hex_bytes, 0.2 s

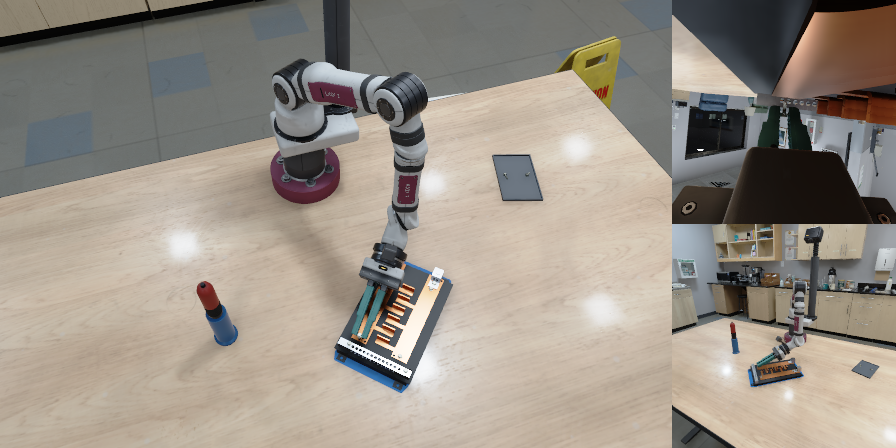R 30 930 415, -37 39 -84, 92 3 -39, 8. Camera 972, -2 81 59, 100 2 0

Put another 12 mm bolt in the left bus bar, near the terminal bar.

80F801806800800800FFA
